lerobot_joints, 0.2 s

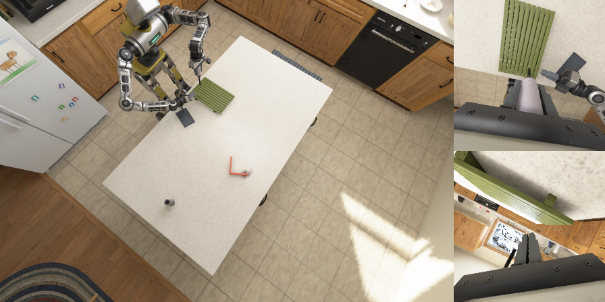R joints 52 56 -79 100 145 -32 48, 437 -79 102, 17 93 -33, -78 -8 -63, 2. L joints 103 8 -82 75 100 -102 65, 459 -11 294, -1 0 -100, -6 -100 0, 34. Torso joints 376. Base. Camera 1065 -690 1364, -13 27 -95, 85 53 4
{"right_j1.pos": 52.2, "right_j2.pos": 55.7, "right_j3.pos": -79.0, "right_j4.pos": 100.2, "right_j5.pos": 145.2, "right_j6.pos": -32.1, "right_j7.pos": 47.9, "right_grip.pos": 2, "left_j1.pos": 102.7, "left_j2.pos": 7.9, "left_j3.pos": -82.1, "left_j4.pos": 74.7, "left_j5.pos": 100.0, "left_j6.pos": -102.5, "left_j7.pos": 65.1, "left_grip.pos": 31, "t1.pos": 375.6, "forward.pos": 0.0, "left.pos": 0.0, "turn_left.pos": 0.0}

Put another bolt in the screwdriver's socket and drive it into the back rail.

{"right_j1.pos": 41.0, "right_j2.pos": 51.6, "right_j3.pos": -67.9, "right_j4.pos": 97.2, "right_j5.pos": 147.6, "right_j6.pos": -34.7, "right_j7.pos": 61.9, "right_grip.pos": 0, "left_j1.pos": 102.7, "left_j2.pos": 7.9, "left_j3.pos": -82.1, "left_j4.pos": 74.7, "left_j5.pos": 100.0, "left_j6.pos": -102.5, "left_j7.pos": 65.2, "left_grip.pos": 22, "t1.pos": 376.7, "forward.pos": 0.0, "left.pos": 0.0, "turn_left.pos": 0.0}
